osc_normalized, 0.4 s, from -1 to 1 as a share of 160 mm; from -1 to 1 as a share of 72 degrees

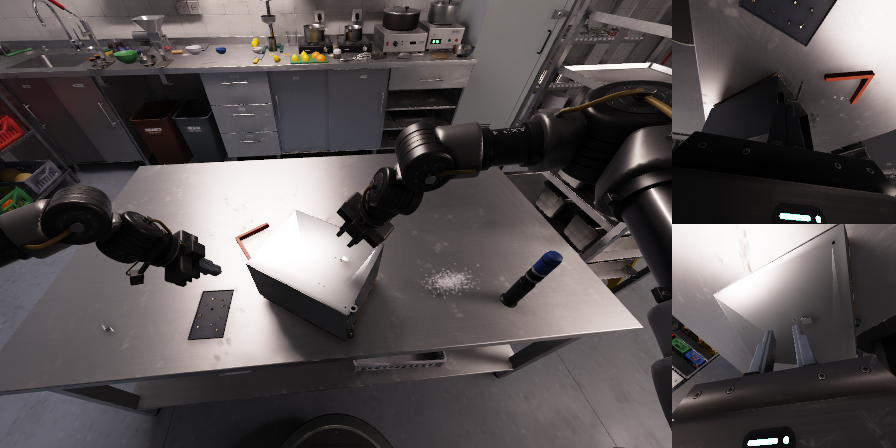R 529 -29 1028, 25 37 -89, -54 -72 -45, 25. L 485 301 954, 24 -35 -90, 93 34 12, 0. Base. Camera 130 0 1501, 68 0 -73, -1 -100 0

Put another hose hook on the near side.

[0.024, -0.021, 0.070, 0.239, 0.136, -0.396, 0.54, 0.167, -0.474, 0.286, -0.209, 0.016, 0.219, 1.00, 0.000, 0.000, 0.000]
